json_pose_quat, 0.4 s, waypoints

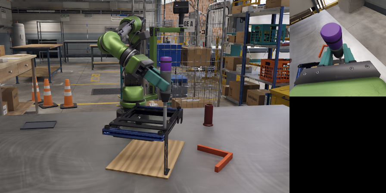R 422 -362 281, 79 26 -55, 32 -95 2, 35. Camera 859 -1052 431, -58 78 -22, 80 60 0
{"arm": {"position": [0.422, -0.362, 0.281], "rotation": [0.069, -0.868, -0.150, -0.469], "gripper": 0.035}}

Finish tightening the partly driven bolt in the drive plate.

{"arm": {"position": [0.422, -0.362, 0.288], "rotation": [0.069, -0.869, -0.149, -0.466], "gripper": 0.026}}
